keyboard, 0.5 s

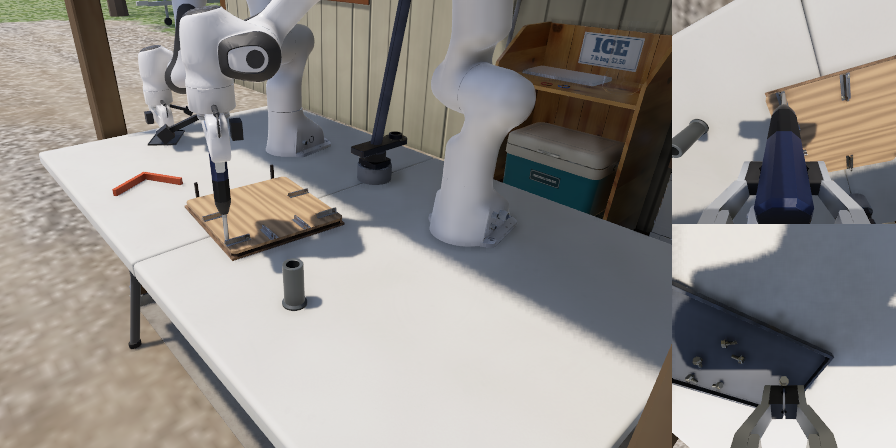R -588 555 1651, 0 100 0, 50 0 -87, 2. L -236 374 942, -1 100 0, -30 -1 95, 33. Camera 587, 0 48 88, 100 0 0

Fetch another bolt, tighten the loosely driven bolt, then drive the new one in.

R> r9 x2 L> f1 x33
